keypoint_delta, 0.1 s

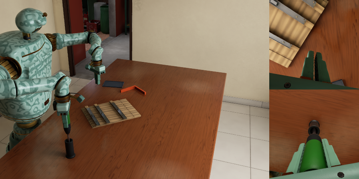R -313 741 1120, 2 100 1, 9 0 -100, 34. L -230 782 1652, 0 100 0, -70 0 71, 4. Base. Camera 937, 0 45 89, 100 -1 0

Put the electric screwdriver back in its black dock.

R500515501504501466498501533 L500500500497500504503500497 B500500500
